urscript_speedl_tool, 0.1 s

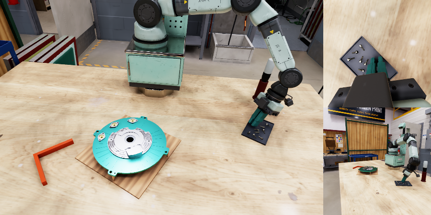R 409 581 642, -36 92 -13, -34 0 94, 9. Camera 600, 2 62 78, 100 -3 0

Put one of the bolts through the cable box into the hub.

speedl(in_tool([0.000, 0.000, 0.000, 0.00, 0.00, 0.00]), a=5)
rq_move(255)
